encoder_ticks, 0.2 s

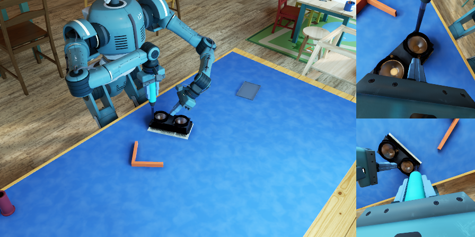R joints 89 37 -83 120 -88 95 -87, 364 -103 199, 1 0 -100, -16 -99 0, 33. L joints 59 24 -72 85 99 -77 109, 406 -16 68, -36 -53 -77, -83 56 1, 0. Torso joints 363. Base. Camera 1231 -883 1056, -51 56 -65, 73 68 2
3064,2464,1098,3416,1049,3134,1056,33,2715,2316,1226,3017,3172,1174,3289,0,363,0,0,2048

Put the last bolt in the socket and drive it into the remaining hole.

3059,2464,1094,3416,1040,3130,1055,0,2712,2313,1222,3013,3168,1177,3288,0,362,0,0,2048
